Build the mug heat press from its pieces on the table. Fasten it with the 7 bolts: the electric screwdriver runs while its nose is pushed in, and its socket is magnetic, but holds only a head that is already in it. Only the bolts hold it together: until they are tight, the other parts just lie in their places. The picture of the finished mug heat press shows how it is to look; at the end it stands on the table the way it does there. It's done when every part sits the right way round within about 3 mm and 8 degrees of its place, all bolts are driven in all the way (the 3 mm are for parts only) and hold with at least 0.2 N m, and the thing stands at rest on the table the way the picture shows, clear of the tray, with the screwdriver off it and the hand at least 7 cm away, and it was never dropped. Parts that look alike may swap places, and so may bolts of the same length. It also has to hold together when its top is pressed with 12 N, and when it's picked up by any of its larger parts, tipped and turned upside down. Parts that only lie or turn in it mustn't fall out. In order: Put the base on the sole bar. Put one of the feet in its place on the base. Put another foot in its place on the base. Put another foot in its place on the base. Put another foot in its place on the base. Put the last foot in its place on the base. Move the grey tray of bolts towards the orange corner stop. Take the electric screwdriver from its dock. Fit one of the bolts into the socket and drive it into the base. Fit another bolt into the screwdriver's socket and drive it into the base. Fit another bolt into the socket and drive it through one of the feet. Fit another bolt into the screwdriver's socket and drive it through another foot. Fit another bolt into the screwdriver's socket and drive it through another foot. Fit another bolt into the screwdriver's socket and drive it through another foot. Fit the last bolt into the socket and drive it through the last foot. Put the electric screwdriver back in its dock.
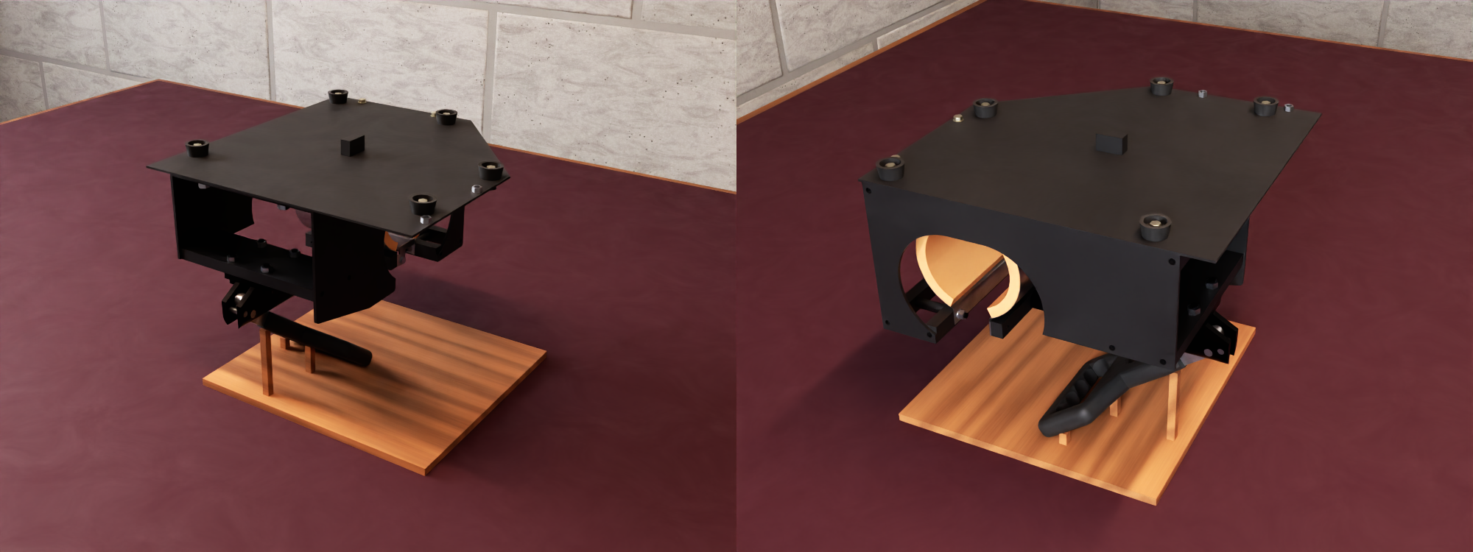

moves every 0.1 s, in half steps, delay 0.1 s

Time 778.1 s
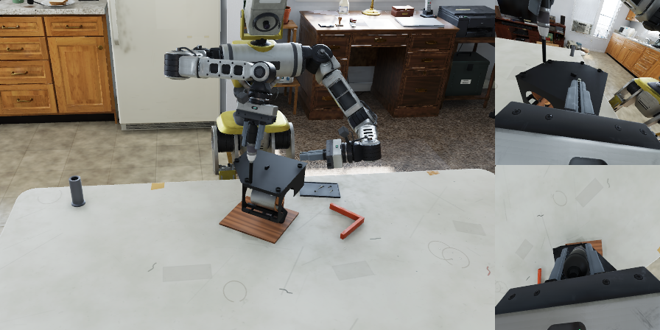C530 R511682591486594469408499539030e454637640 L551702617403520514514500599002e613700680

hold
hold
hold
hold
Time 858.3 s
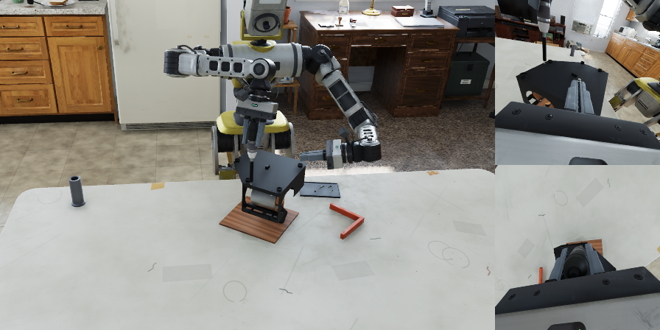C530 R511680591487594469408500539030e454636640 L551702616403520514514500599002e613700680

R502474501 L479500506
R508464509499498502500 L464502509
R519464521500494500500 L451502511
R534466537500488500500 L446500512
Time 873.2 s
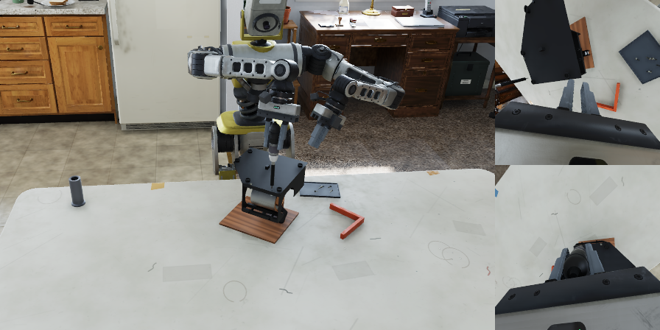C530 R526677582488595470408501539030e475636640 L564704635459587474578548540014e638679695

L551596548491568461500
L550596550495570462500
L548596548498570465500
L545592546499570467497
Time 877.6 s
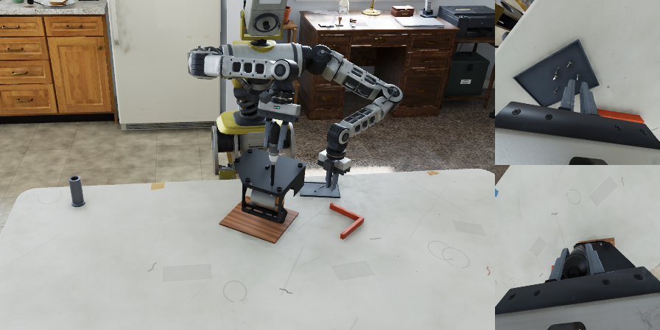C530 R526677582488595470408501539030e475636640 L587756658498600498573500432011e640687706

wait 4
R500504503 L502508501
R502510504 L502520501500498500500
R502512504 L500524503500496500500
R500508503 L499520502
R499506502 L499512502
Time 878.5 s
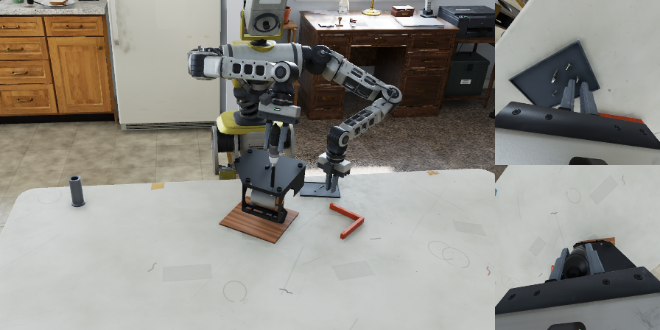C530 R527679583488595470408501538030e474637640 L587760658498600498574500433011e640688707

R498506499 L500506500
R500504500
hold
R500500500
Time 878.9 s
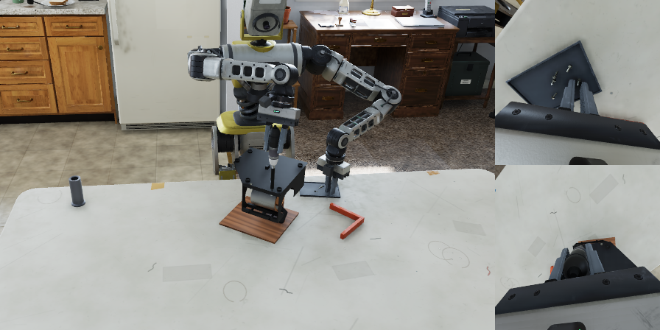C530 R527680583488595470408501539030e474638639 L587761658498600498574500433011e639688707

L500502500500500500489
hold
hold
hold
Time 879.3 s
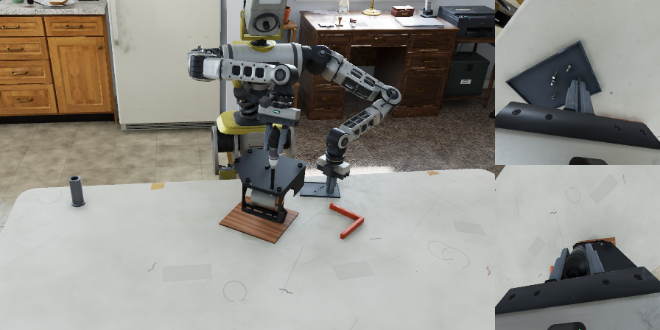C530 R527680583488595470408501539030e474638639 L587761658498600498574500433002e639688707

hold
L500502500
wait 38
L500500500
R500500500 L500490500
R500502500 L501474498499498502500
R500506500 L494456492501486508500
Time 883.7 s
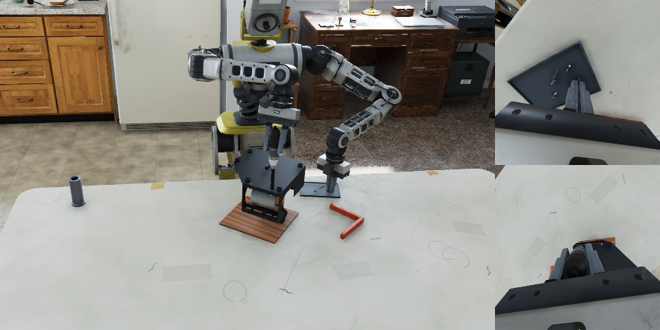C530 R527681583488595470408501539030e474638639 L587760658498600498574500433002e640688707

R499508502 L483444486506472518500
R500512500 L471436476512454529500
R500516500 L462426468517438538500
L454416461525430545500
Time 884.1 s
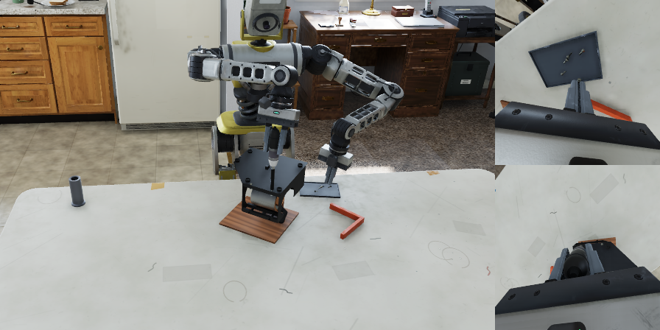C530 R527681583488594469408501539030e473638639 L582747654482598500588516455002e641685707

R501512498 L454406456534426547500
R501512498502500501500 L453402450542426546500
L454402446549430547500
R500510500 L453406444555434546500
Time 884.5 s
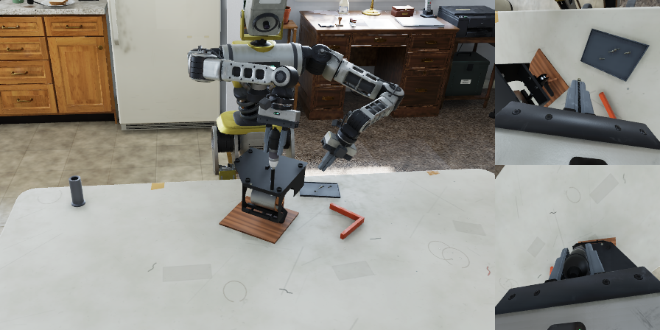C530 R527682583488594469408500539030e474638639 L573727644448585506585550514002e640683703

L453410447560438543500e479498459
L452418449566444543500
L452428449572450542500
L453446444576458540500
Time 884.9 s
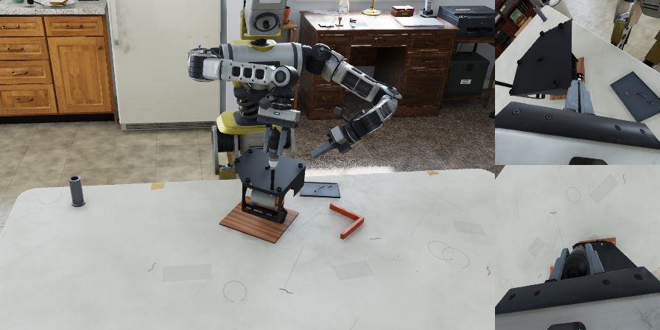C530 R527682583488594469408501539030e473638639 L562708633420559511549552570002e636684694

R500512500 L452462439576464538500
L457480445567472533500
L465496455555480525500
L476508467540488518500
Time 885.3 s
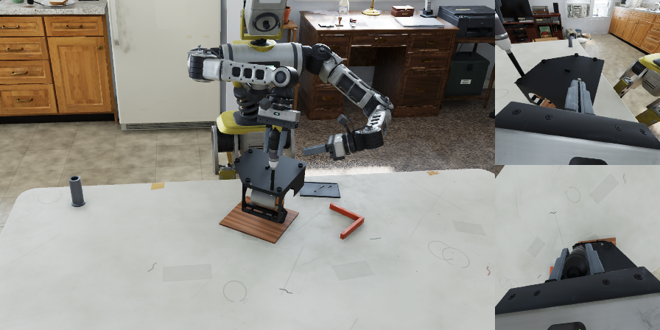C530 R527682583488594469408501539030e473638639 L553701621405530514519516597002e626688684

L485510477527494512500
L492508488513496506500
R501510498
hold
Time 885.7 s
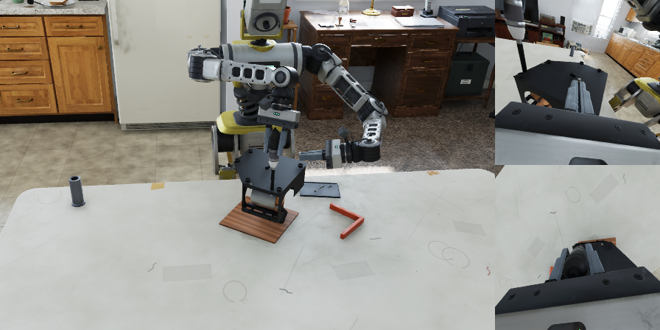C530 R527682583488594469408501539030e473638639 L550702617403520513514500599002e620691680

R500510500
hold
hold
R500512500
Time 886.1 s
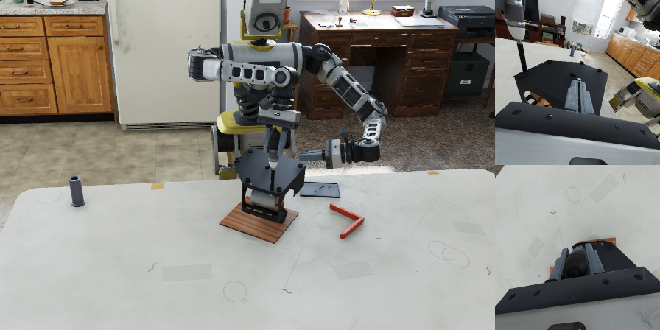C530 R527682583488594469408501539030e473638639 L550702617403520513514500599002e621691680

hold
hold
hold
hold
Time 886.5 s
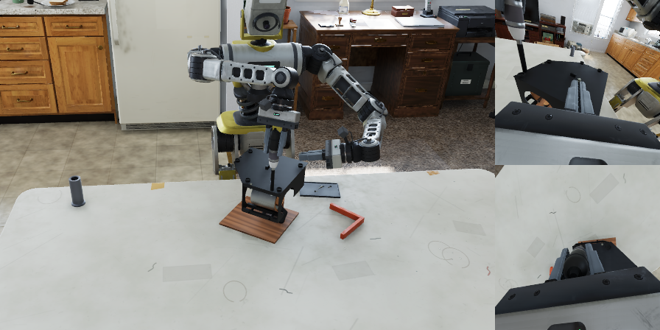C530 R527683583488594469408501539030e473638639 L550702617403520513514500599002e621691680

R500512500
hold
hold
R501510498
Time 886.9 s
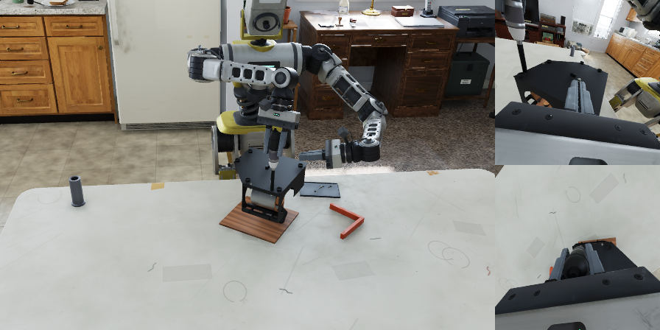C530 R527683583488594469408501539030e473639639 L550702617403520513514500599002e621691680

hold
hold
R498510499
hold
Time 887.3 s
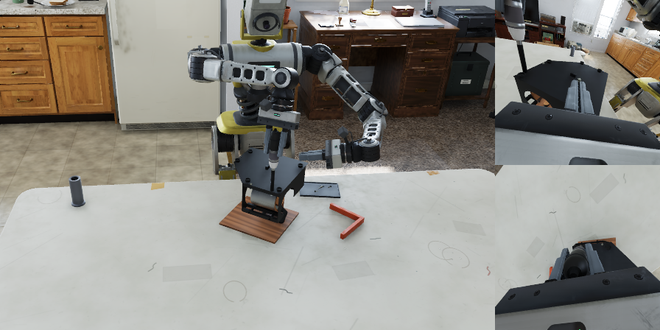C530 R527683583488594469407500538030e474639639 L550702617403520513514500599002e621691680

R500510500
hold
R500512500
hold
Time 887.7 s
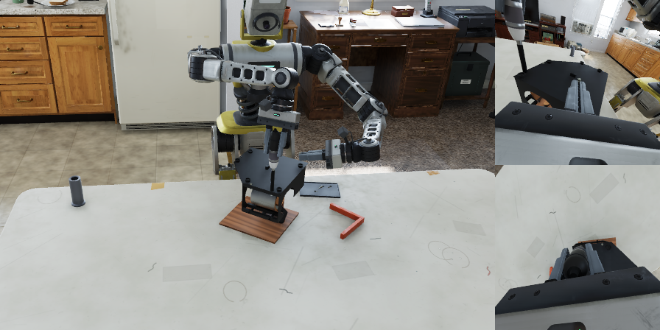C530 R527683583488594469408500539030e474639639 L550702617403520513514500599002e621691680

hold
hold
hold
hold
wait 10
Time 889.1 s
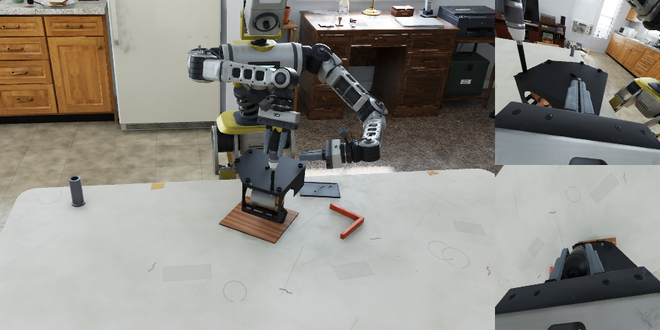C530 R527683583488594469408501539030e473639639 L550702617403520513514500599002e621691680

hold
hold
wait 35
R498506499
R498494499
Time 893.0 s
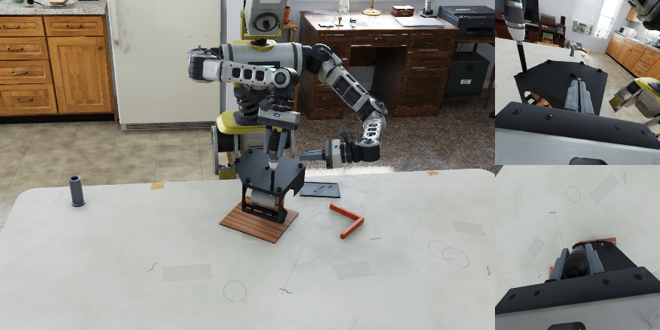C530 R527683583488594469408501539030e473639639 L550702617403520513514500599002e621691680

R498480499
R500464503
R502448513499498502500
R505456528500494500500
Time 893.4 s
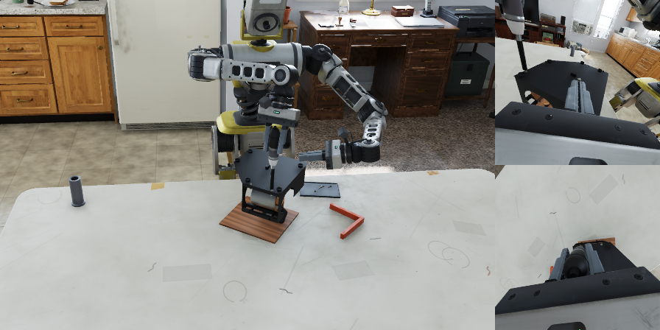C530 R526679583488595470408500539030e474637640 L550703617403520513514500599002e621691680

R507464545500488500500
R508468565500486500500
R515466581500482500500 L499500502
R522462586502480501500 L493502502
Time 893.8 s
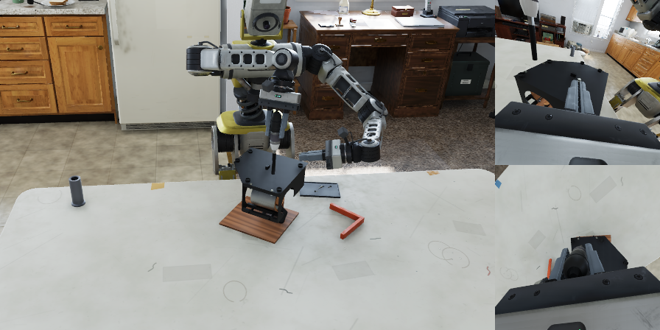C530 R528672590489594469406500533030e470632641 L550702617403520513514500599002e621691680

R521462583503482500500 L482502506
R516466574503484500500 L465502507
R509474560500486500500 L450502510
R506480542500490500500 L439502514
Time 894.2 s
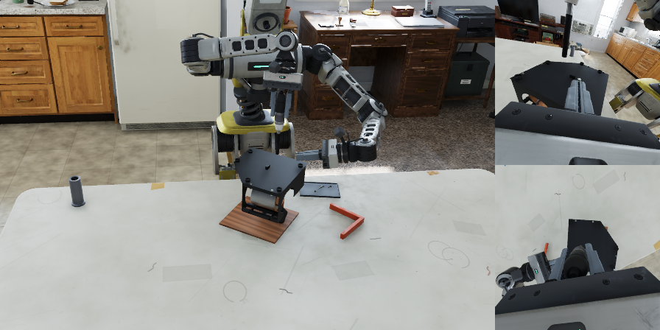C530 R532663609494595468402500518030e466627643 L546703618403520513514500599002e620692680

R504488527 L442500513
R502494513 L455500507
R502498504 L472500502
L487500500
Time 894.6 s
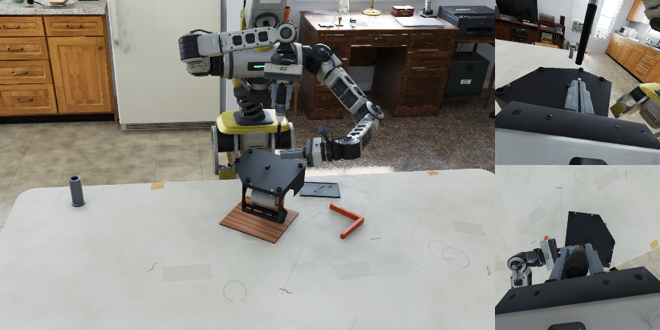C530 R533661616495595468401500514030e466625644 L535703620403520513514500599002e617694679

L497500500
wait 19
L500500500500500500508
L500490497
L500478494
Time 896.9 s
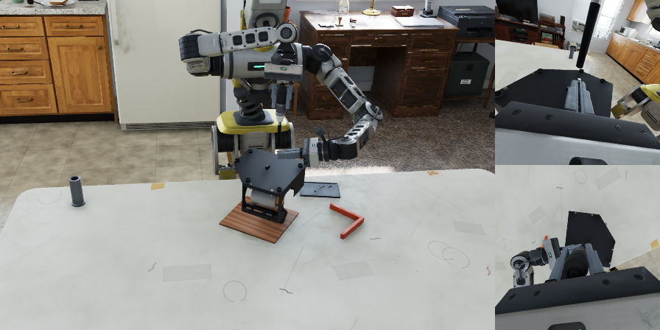C530 R533661616495595468401500514030e466625644 L533703620403520513514500599002e616694679

L501474493e503482490
L501478496
L501480496
L500482497
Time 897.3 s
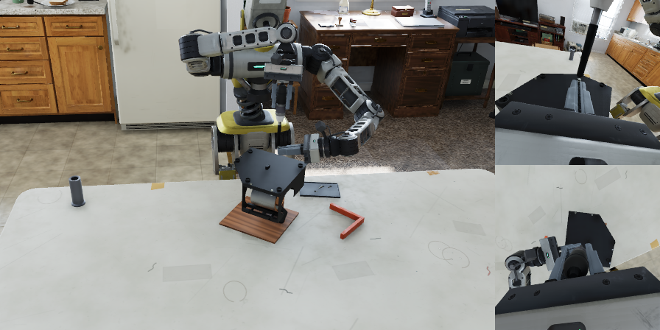C530 R533661616495595468401500514030e466625644 L533698619403520513514500599002e617691677

L500484500
L499480502
L499480502501500511500
L498484499503500521500
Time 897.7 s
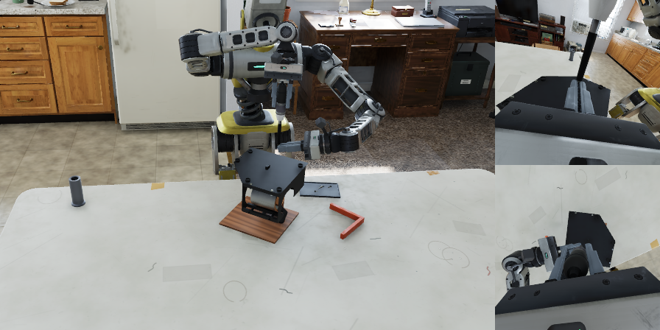C530 R533660616496595468401500514030e466625644 L533695619403521513514500599002e617690676

L498488499502500528500
L496492499502500528500
L497494500503500521500
hold
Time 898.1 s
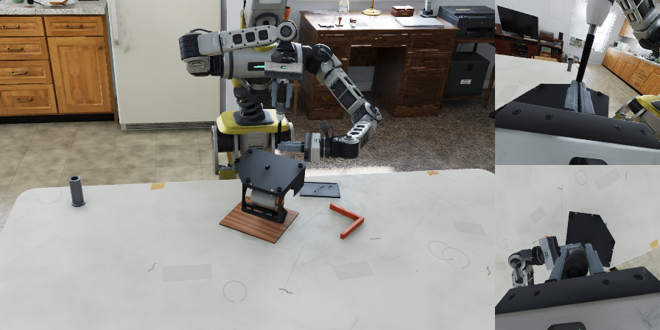C530 R533659616496595468401500514030e466624644 L533694619401505514514500599003e615695678

L497498500
L497504500
L500504500
L500502500
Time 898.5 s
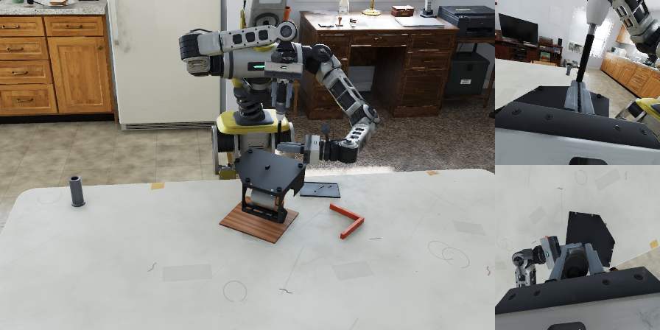C530 R533660616496594467401500514030e466624644 L532694619401500514514500599003e614697678

hold
hold
hold
hold
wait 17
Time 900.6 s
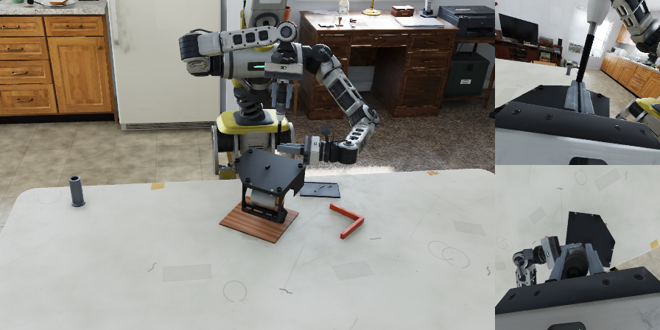C530 R533660616495594467401500514030e466625644 L532695619401500514514500599002e613697678

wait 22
L500498500499500502515
hold
hold
hold
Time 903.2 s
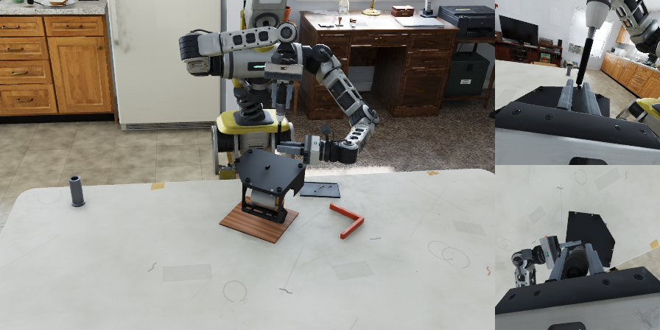C530 R533661616495595468401500514030e466625644 L532694619401500514514501599017e613697678

hold
hold
hold
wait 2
L508500499
